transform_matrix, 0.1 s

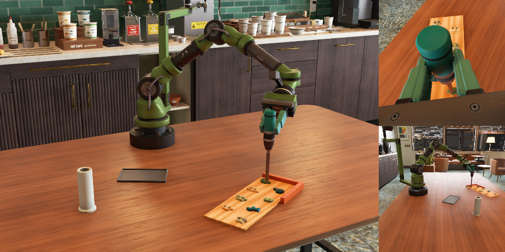R 473 -253 179, -14 -85 -51, -99 17 0, 32. Camera 664 -1599 605, -29 91 -30, 95 31 0
matrix: -0.090 -0.986 -0.142 0.473 -0.505 0.168 -0.847 -0.253 0.859 -0.004 -0.512 0.179; gripper: 0.032

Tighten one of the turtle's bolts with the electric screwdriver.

matrix: -0.087 -0.985 -0.147 0.472 -0.507 0.171 -0.845 -0.253 0.858 0.001 -0.514 0.175; gripper: 0.000
